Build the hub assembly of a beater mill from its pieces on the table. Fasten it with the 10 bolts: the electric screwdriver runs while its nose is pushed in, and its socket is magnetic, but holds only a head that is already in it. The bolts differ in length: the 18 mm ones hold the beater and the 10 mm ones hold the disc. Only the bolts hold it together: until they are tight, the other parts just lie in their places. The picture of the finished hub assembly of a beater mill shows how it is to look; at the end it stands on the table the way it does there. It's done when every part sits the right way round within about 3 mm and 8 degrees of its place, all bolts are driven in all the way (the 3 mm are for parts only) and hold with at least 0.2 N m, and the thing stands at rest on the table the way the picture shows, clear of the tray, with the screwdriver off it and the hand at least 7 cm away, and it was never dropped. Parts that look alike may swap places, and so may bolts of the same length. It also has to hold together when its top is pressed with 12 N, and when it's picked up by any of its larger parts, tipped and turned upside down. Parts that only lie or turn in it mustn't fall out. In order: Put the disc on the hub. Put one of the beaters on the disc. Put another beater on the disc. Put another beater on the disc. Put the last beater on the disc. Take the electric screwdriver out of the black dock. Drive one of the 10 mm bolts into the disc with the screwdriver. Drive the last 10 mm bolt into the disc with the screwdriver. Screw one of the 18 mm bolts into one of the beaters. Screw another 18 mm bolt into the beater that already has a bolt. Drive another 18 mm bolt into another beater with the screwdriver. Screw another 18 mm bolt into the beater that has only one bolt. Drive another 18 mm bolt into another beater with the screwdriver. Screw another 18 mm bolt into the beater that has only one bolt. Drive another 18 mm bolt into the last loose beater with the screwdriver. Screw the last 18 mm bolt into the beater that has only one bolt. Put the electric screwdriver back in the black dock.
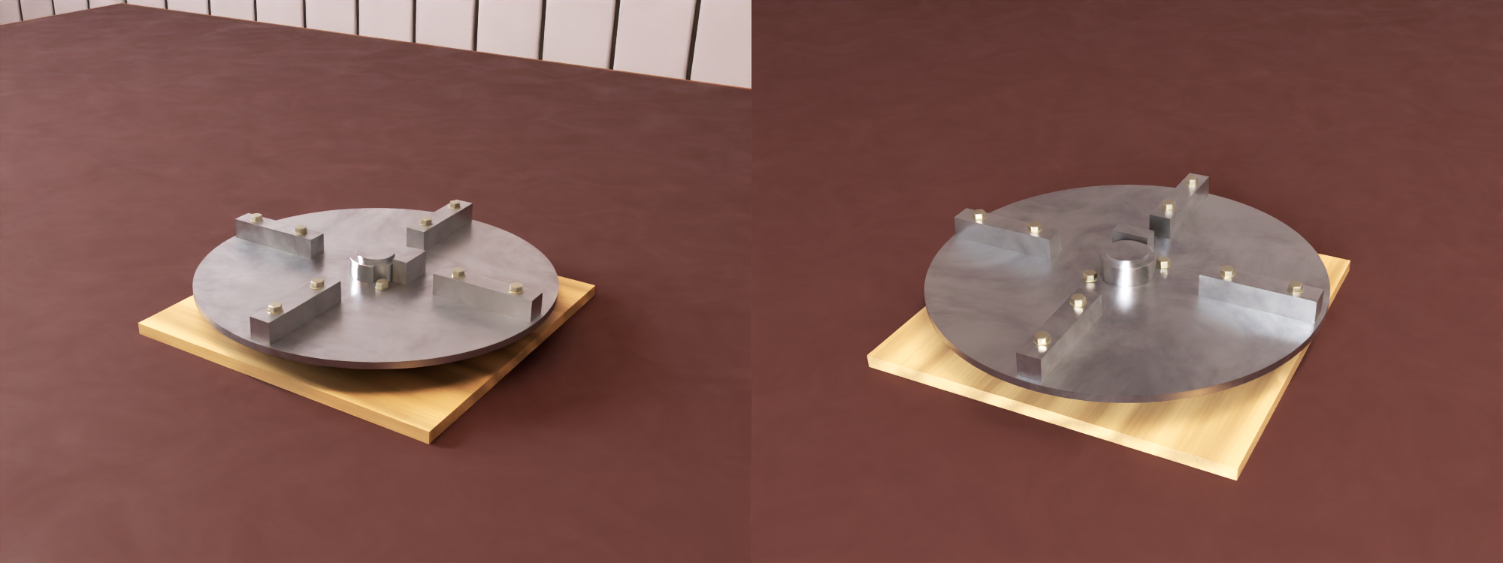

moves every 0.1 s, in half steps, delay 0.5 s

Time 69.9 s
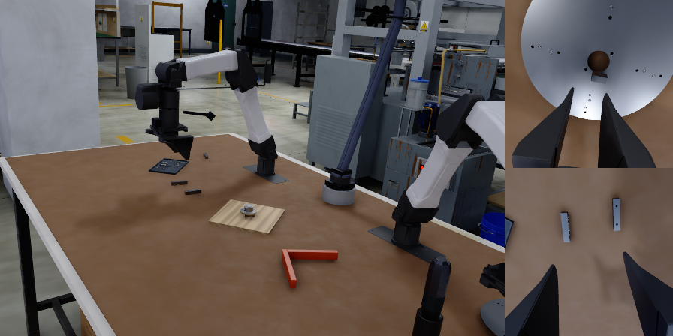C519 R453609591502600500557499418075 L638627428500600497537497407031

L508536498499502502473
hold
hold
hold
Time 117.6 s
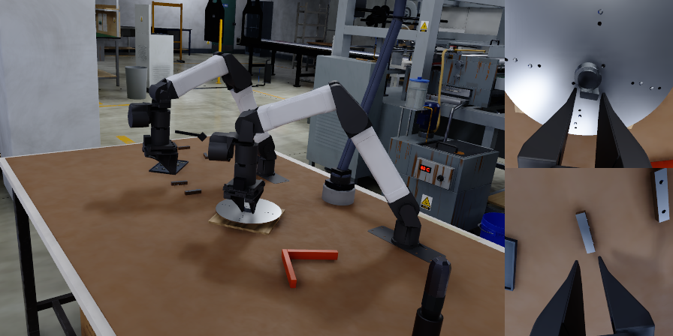C519 R445626600500600500537500407022 L504629542494600503594506466027

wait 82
R502516501505498498500
R505532496508492498500
R505546496511490497500
R506552492511488497500
R506548494
R504540497
R504528500
R504520502
hold
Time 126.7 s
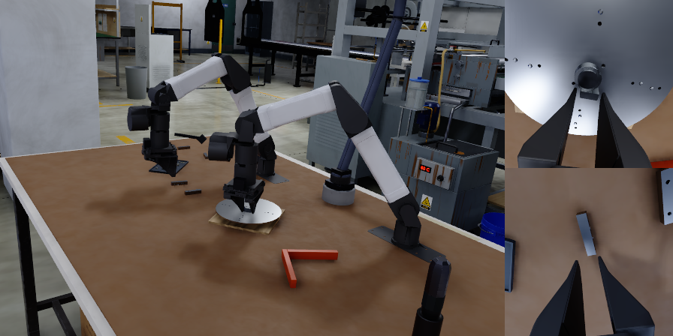C519 R445630599500600504540503408022 L504629542494600503594506466027

hold
R505510503504498497478
hold
hold
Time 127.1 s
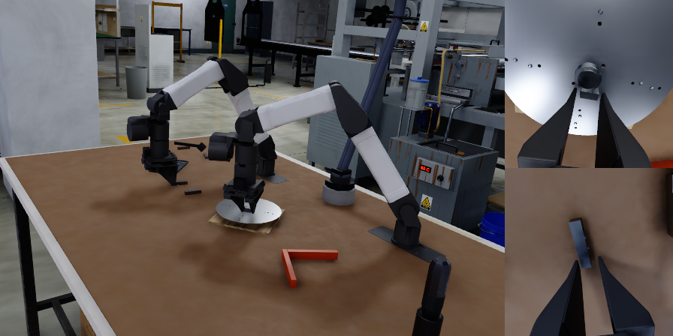C519 R445635598500600505541504409022 L504629542494600503594506466027

hold
hold
hold
hold
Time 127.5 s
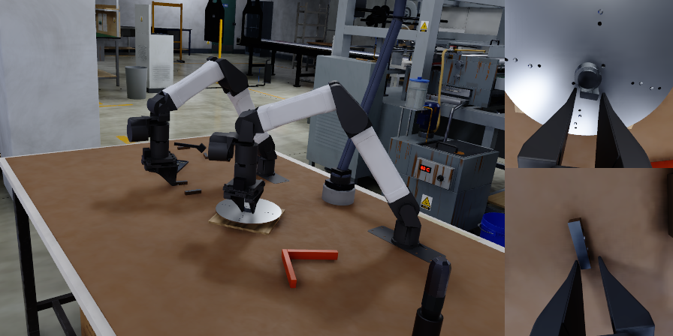C519 R445635598500600506542505409010 L504629542494600503594506466027

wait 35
R504498497501500498500 L504502502
R502468492497500501500 L500472504499502502500
R510438481494508499500 L493438510494506511500
R532420465485526494500 L478410520484512526500
R556418450478544486500 L468396535473520542503
R578436444476558478500 L464404546465526554500
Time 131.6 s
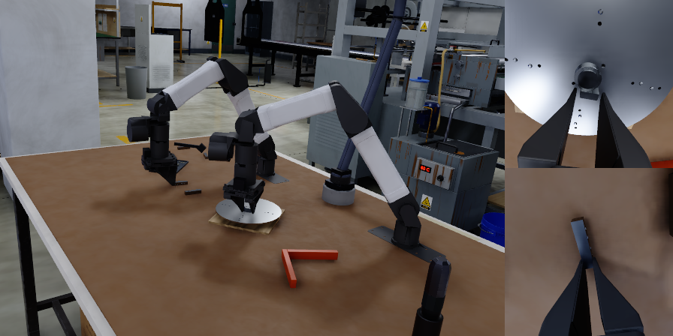C519 R445635598500600506542505409010 L504629542494600503594506466027

R583452438476566469500 L464414555459526560495
R585458439479568464500 L461418561459522564500
R584458440482568457500 L464414563461518565500
R578454442486566454500 L473404563467514566500
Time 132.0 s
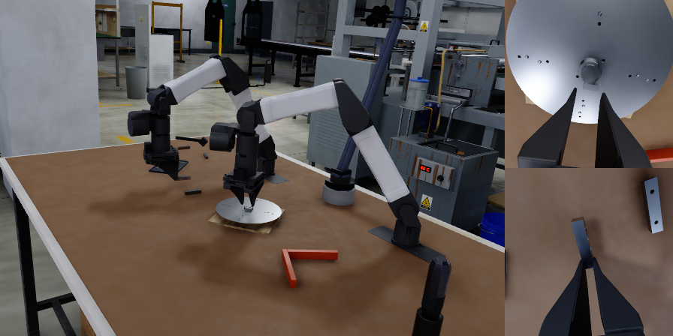C519 R451626594506600500530498405010 L502620545486599495591511460030

R573450444487566452500 L482394563472510565500
R564444448490564451500 L492390562478506563500
R558440451492562448500 L496394554485504558500
R552436453495560445500 L494410540489502551503
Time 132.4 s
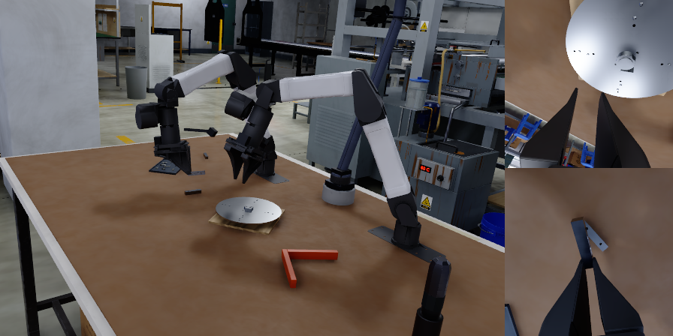C519 R463620584522596482489484402010 L496606555450584478577531444025

R551436455497558442500 L490438524494500537500
R548438457499556438500 L479480509494500520496
R541438461502554437500 L478508499496500507500
R534440466503552436500 L483516498
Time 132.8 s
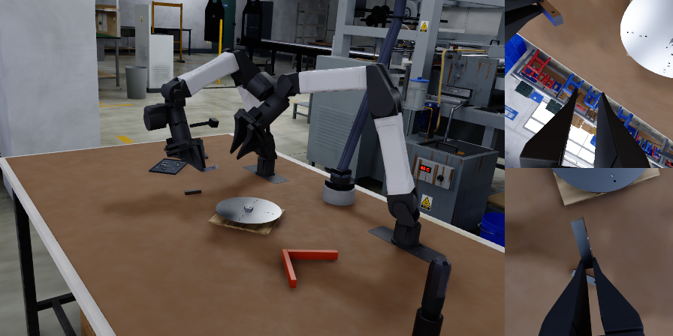C519 R473612575537586464448487415010 L493589565423557470560547436025

R528442472503546438500
R525450479504538446500
R516458486503528456500 L497520494
R514468491501518469500
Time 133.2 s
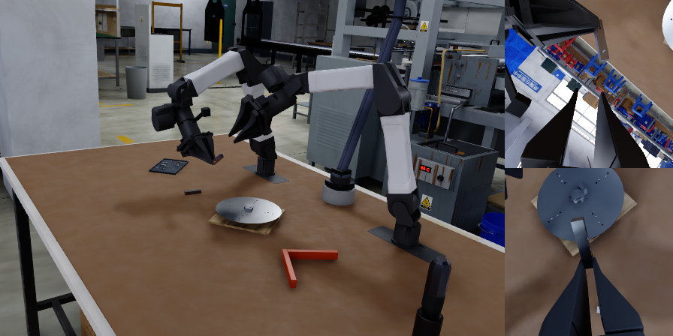C519 R480603568549571449422510438010 L490582568415543469552554434024

R510476494500512479500
R508484498499506488500
hold
hold
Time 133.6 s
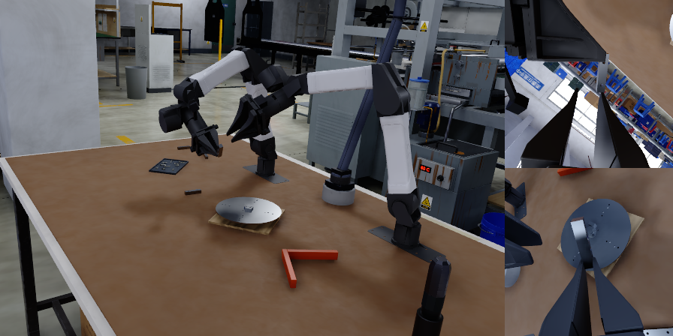C519 R483596564556556438417537458010 L489582568415543469551555434024

hold
hold
hold
hold
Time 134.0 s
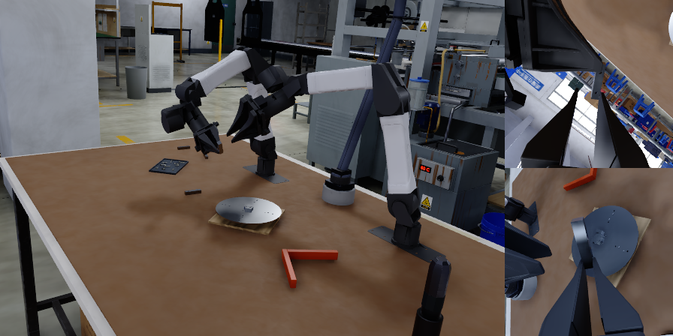C519 R484594563557552437418544463010 L490582568415543469552555434024

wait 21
R505488498
hold
hold
hold
hold
hold
L497516494497498496503
L495514488500498500500
L493510478505500507494
L490512472508500511500
L486508467508500511500
L480508474505500507500
L478514482501500503500
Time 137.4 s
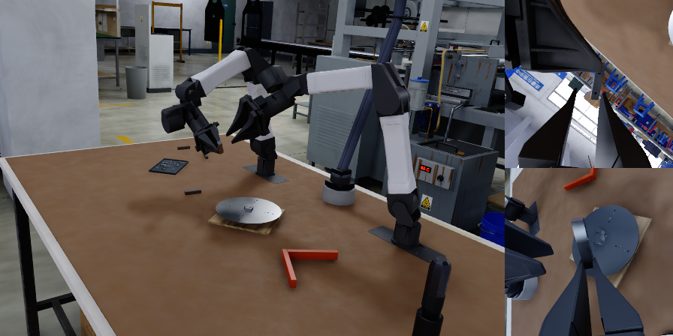C519 R484594563557552437418544463010 L489583567415543469552555435027

L485514490500500500500
L489516494
hold
hold
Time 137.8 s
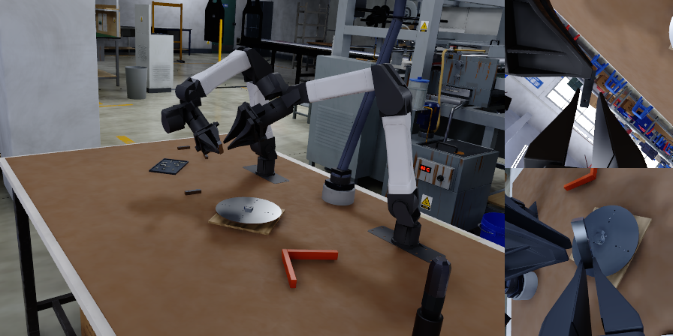C519 R484594563557552437418544463010 L486587563414540470550559436021

hold
hold
hold
hold
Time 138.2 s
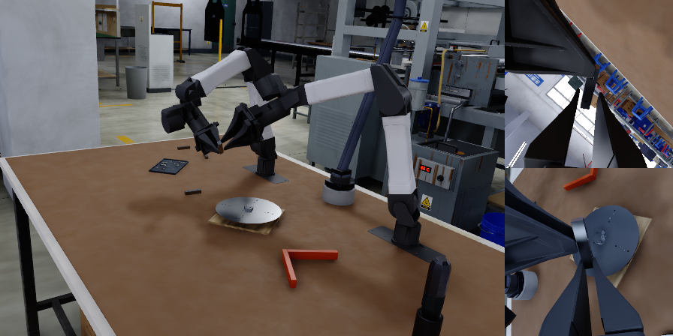C519 R484594563557552437418544463010 L485586562413539470549560437021

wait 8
L495516502498500495500
L493510505498496495500
L489504508498492495500
L487494502499488497500
L489492503498490499500
L494494503
hold
hold
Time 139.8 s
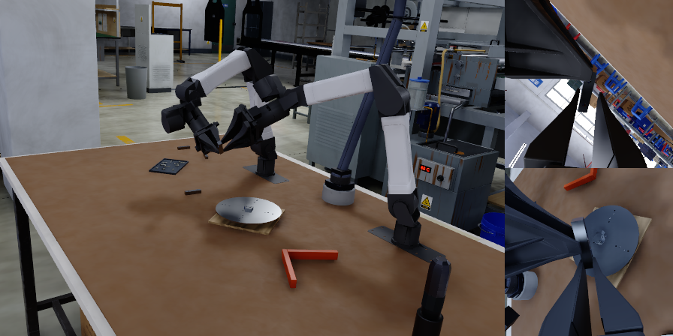C519 R484594563557552437418544463010 L485588563414541469551559437021

L498502504498498499479
hold
L498502504
hold
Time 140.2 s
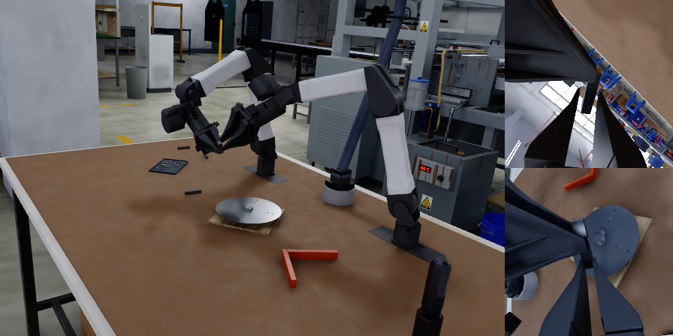C519 R484594563557552437418544463010 L483587562416541465554558439021

hold
hold
hold
hold
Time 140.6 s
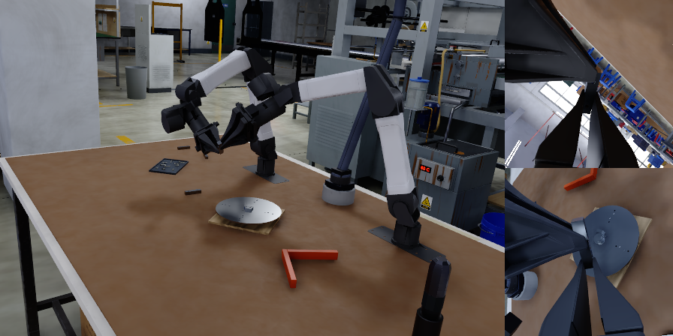C519 R484594563557552437418544463010 L483587562417542464555557439010

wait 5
R505490498
R505492498497500496514
R505492498497500496510
hold
R505492498
R502492501
R493494505498500499500
R483492511500500500500
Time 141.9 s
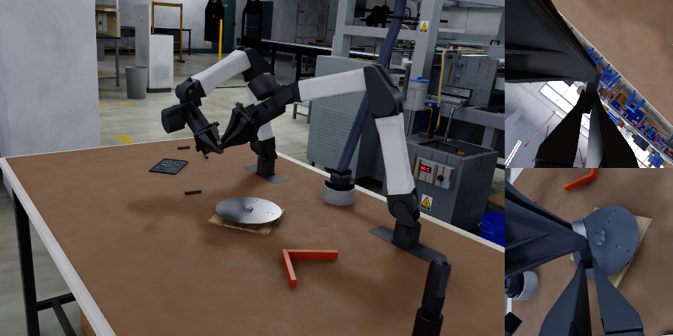C519 R484594563557552437419545463024 L483587562417542464555557439010

R473484517
R466478525499502502500
R469470533499506506500
R472468535497508510500
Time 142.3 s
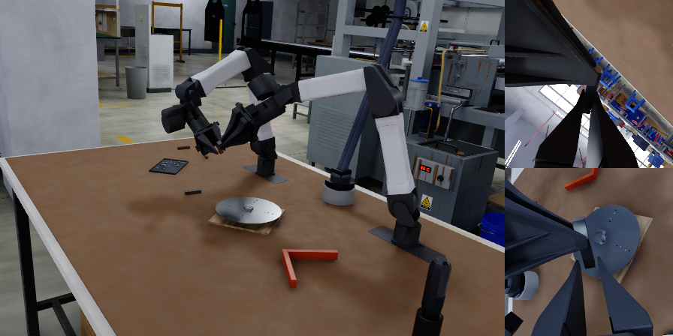C519 R484594564558552437419545463020 L483587562417542464555557439010

R481476526
hold
hold
hold
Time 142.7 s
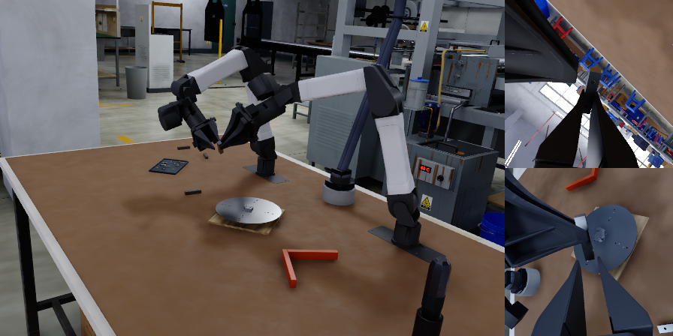C519 R480591567556552436418544464020 L483587562417542464555557439010

hold
hold
hold
hold
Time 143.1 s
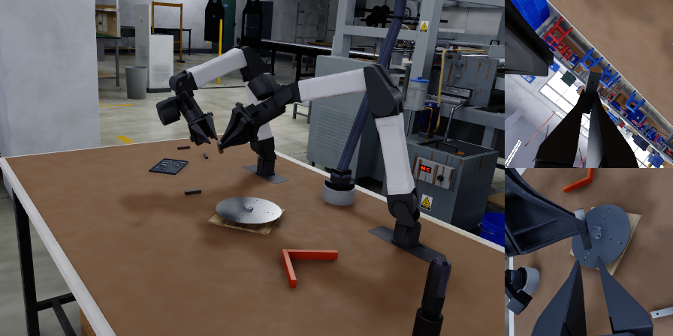C519 R478589570554552434416543466020 L483587562417542464555557439010

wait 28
R494494506498500508500 L497506505501500498500
R482506513500502513500 L496522503507502488500
R464520526501502523500 L501542503513506475500
R442536553504504534500 L514570503522508459500
R429546578509504539500 L530592495529508445500
R425550598512504541500 L547602493535504435500
R428548609515504540500 L560598494538498432500
R434544615518502539500 L569584498539492430500
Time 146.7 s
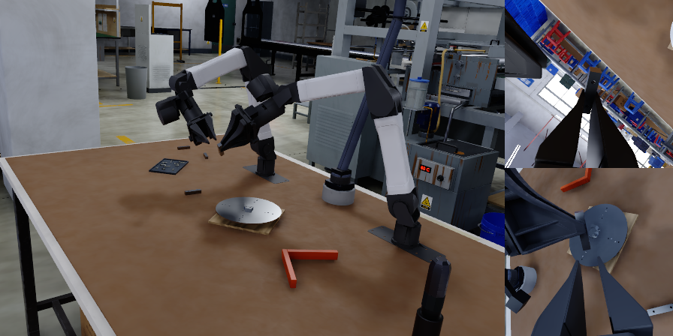C519 R475590572550555434414538466020 L484591563419548467558555439010

R438542616520502535500 L572570500539486430500
R446540614522502532500 L572552500539480430500
R452540615522502530500 L570544501537478436500
R457538618525502529500 L562542499530478444500
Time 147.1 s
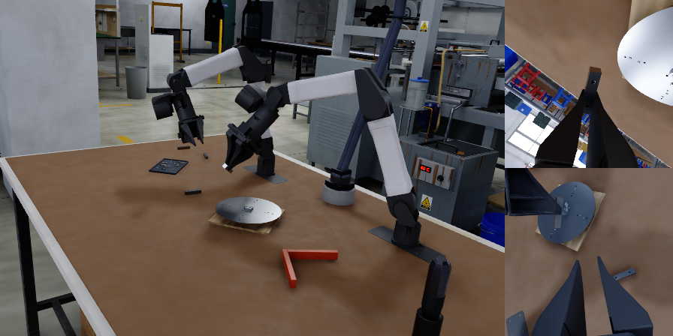C519 R464597586534569436406519470020 L491608562441578481572542445010

R461536624527500526500 L548544499521482457500
R468536628526500523500 L524536502513488475500
R476536630528500520504 L508526502
R486532633529500518500 L504520500503496495500
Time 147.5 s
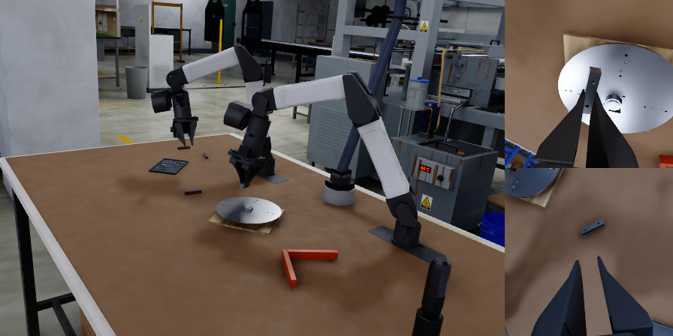C519 R455604606519581445404504473020 L504618562479598498589519459010

R495526633529500513500
R505524632528500511500
R514522630530500507504
R521522631531500505504
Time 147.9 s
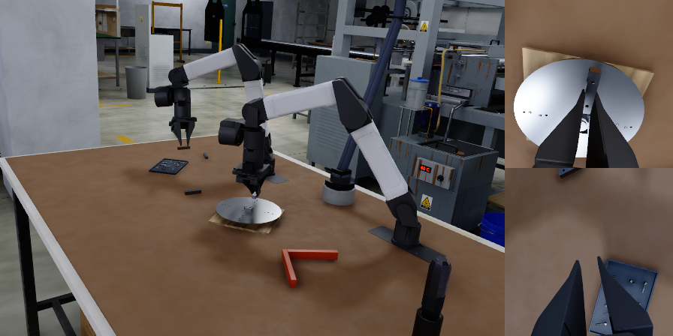C519 R451610627507590458404495473020 L510624563496600507594506466010

R526522630530500503500
R531522628530500500500
R539526623529500497500
R544542612523500494500
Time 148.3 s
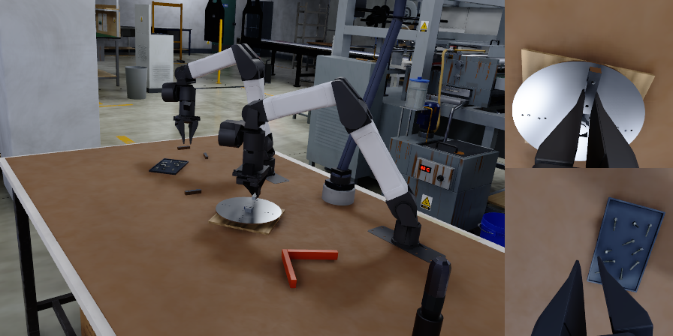C519 R452614648501597474404493473024 L510625563496600507594506467010

R543560593518500492503
R537572563512502490500
R527570535506502492495
R517556516
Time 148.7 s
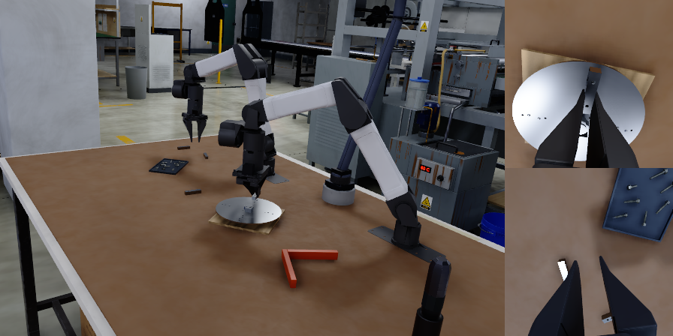C519 R458618670500600491404498472024 L510625563496600507594506467010

R511540506
R508526502
hold
hold
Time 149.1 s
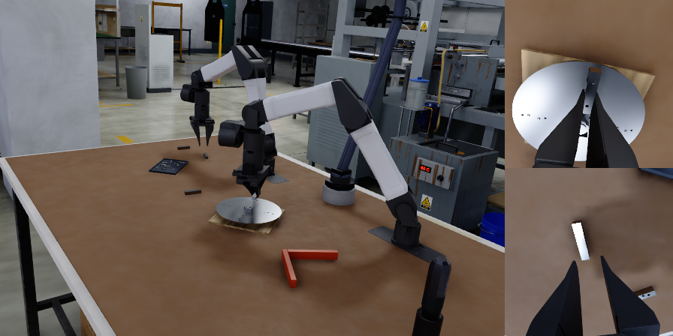C519 R463627682503600500404503473022 L510625563496600507594506467010

hold
hold
hold
hold
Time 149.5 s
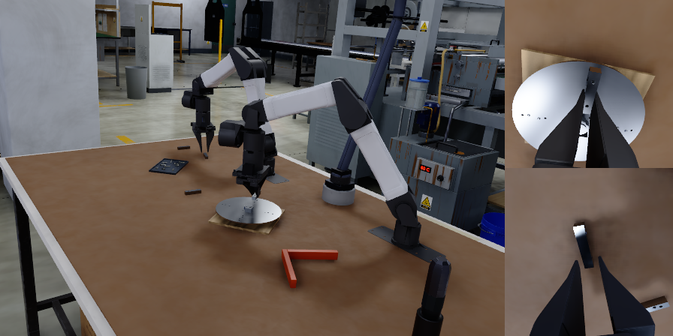C519 R464631682503600501404503473022 L510625563496600507594506467010

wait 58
R506508501
L502510501499498497500
L499512502494500499500
L496514503491500500500
L501524503492500498500
L503528506495502497500
L504522505
L508518502
L514518499498500495500
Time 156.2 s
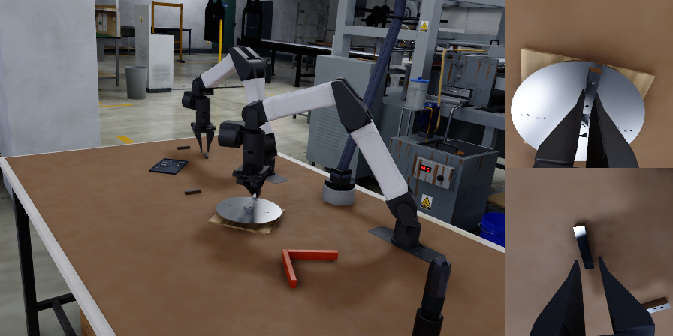C519 R464631682504600501404504473022 L510626562497600505594505467010

L519518494498500492500
L520520492
L520522492
L519522494496502491500
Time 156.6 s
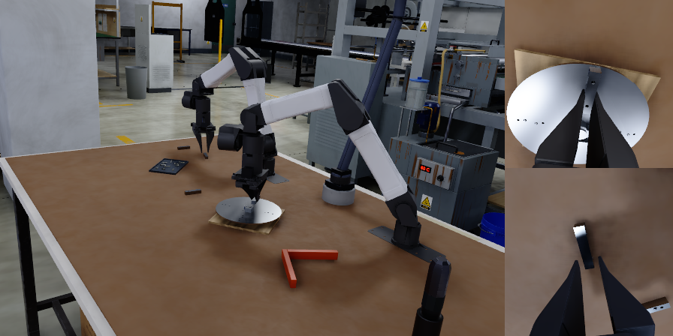C519 R464631682504600501404504473022 L510628563497600502594504466010

L521522495
hold
hold
hold
hold
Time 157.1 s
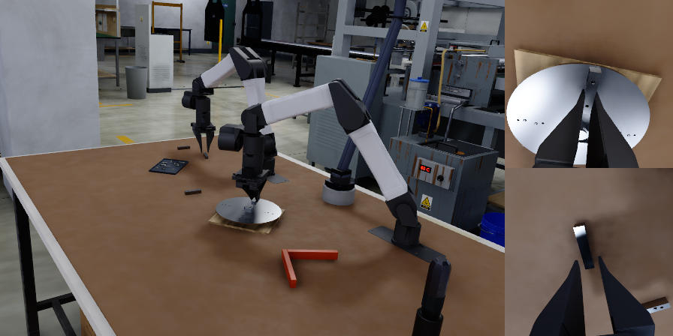C519 R464631682504600501404504473022 L510628562496600502594504466010

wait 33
L515516497498500492500
L513514498498500495514
L513514498498500495509
hold
L511510497
hold
hold
hold
hold
